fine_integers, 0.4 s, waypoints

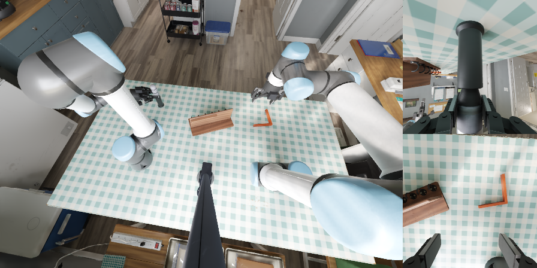R 409 -248 262, 3 0 -100, 5 -100 0, 85. L 483 418 122, 45 -83 -34, 88 48 0, 35. Camera -100 9 842, 42 6 -91, 15 -99 0
40858,-24818,26162,-31386,-764,-493,8540,48316,41827,12186,10091,17051,-7137,3530

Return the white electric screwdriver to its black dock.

40886,-24751,26201,-31403,-759,-342,8540,48346,41628,12386,10073,17037,-7142,0
